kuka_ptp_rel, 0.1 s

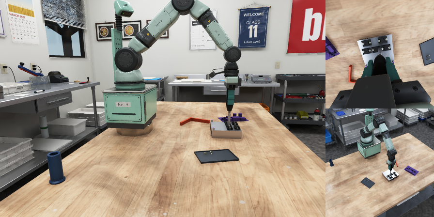R joints -4 41 0 102 1 37 0, 493 8 170, 1 1 -100, 5 -100 -1, 33. Camera 391 -1065 372, -21 95 -22, 98 21 -2

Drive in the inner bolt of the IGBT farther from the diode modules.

PTP_REL {A1 0.41, A2 -0.43, A3 0.02, A4 0.08, A5 -0.03, A6 0.36, A7 -0.37}
GRIP(0.1)
